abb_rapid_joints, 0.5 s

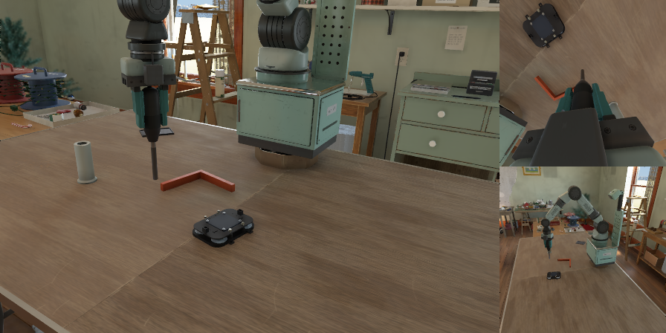R joints 3 35 -4 105 3 40 -69, 476 -85 209, 0 -1 -100, 87 -50 0, 36. Camera 1023 478 414, -80 -48 -37, -52 85 3
MoveAbsJ [3.4,35.3,-4.0,104.8,3.0,39.9,-69.3], vmax, fine, tool0;
g_MoveTo 35.7;

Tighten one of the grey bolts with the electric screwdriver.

MoveAbsJ [-6.5,38.3,-4.9,104.3,4.6,37.4,-61.3], vmax, fine, tool0;
g_MoveTo 25.7;
